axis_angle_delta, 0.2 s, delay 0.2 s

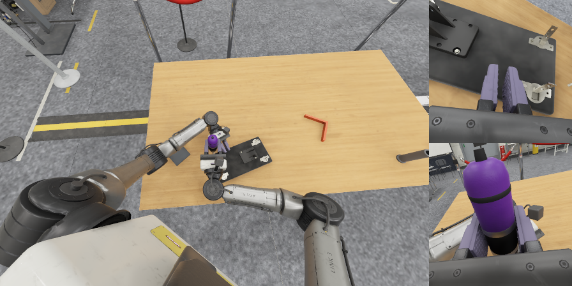R 373 151 988, 81 58 3, 58 -81 0, 36. L 442 119 810, -36 -81 -46, -92 40 0, 11. Base. Head 34 68. Camera 207 31 1516, 30 20 -93, 56 -83 0

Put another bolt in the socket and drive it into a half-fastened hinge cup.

right position: -0.5 0.0 -3.4; rotation: -0.03 0.16 0.99 0.5; gripper: 0.0
left position: 0.0 0.0 -1.8
base: 0.0 0.0 0.0
